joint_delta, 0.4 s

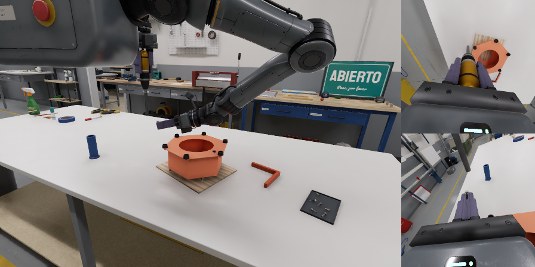R joints 45 71 -95 119 -16 34 -140, 260 -109 986, -12 96 -26, 98 7 -18, 3. L joints 124 3 -95 122 -68 26 92, 274 -48 1187, 0 0 -100, 86 -51 0, 35. Torso joints 518. Base. Camera -433 -428 1221, 92 21 -33, 23 -97 2

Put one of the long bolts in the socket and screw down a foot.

R504428513481521474435497 L501501501500500501500465 B500500500
